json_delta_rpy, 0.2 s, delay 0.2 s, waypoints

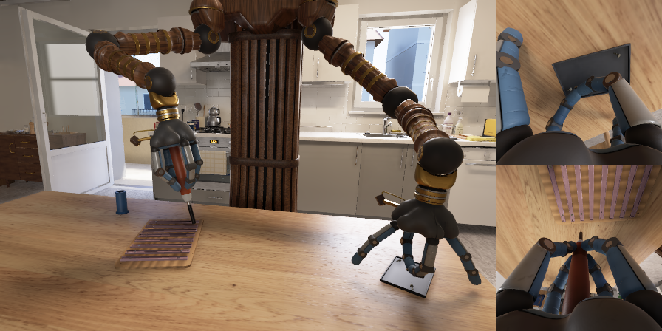R 655 -103 198, 4 22 -98, -82 57 10, 22, tips 0 -20 179, 21 -2 178, 2 21 177, -20 3 177. L 684 492 30, 1 -9 -100, -100 -3 0, 0, tips 0 7 162, 127 0 171, 0 -8 162, -135 0 166. Base. Camera 1362 241 408, -96 -21 -20, -22 98 1

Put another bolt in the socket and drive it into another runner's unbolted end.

{"right": {"position": {"x": -7.1, "y": 9.0, "z": 17.0}, "rotation": {"roll": 16.0, "pitch": 2.4, "yaw": -4.4}, "grip": 0.03, "thumb": {"thumb_x": 0.0, "thumb_y": 30.0, "thumb_z": -20.1}, "index": {"index_x": -41.3, "index_y": 1.8, "index_z": -31.2}, "middle": {"middle_x": -1.9, "middle_y": -40.0, "middle_z": -30.0}, "ring": {"ring_x": 37.6, "ring_y": -2.6, "ring_z": -27.9}}, "left": {"position": {"x": -9.7, "y": -71.3, "z": 41.5}, "rotation": {"roll": -9.0, "pitch": -0.6, "yaw": 0.0}, "thumb": {"thumb_x": 0.0, "thumb_y": -1.4, "thumb_z": -1.0}, "index": {"index_x": -0.1, "index_y": 0.0, "index_z": 0.0}, "middle": {"middle_x": -0.1, "middle_y": 2.6, "middle_z": -1.9}, "ring": {"ring_x": 8.6, "ring_y": 0.0, "ring_z": 5.8}}, "base": {"forward": -0.3, "left": -0.4, "turn_left": 0.0}}
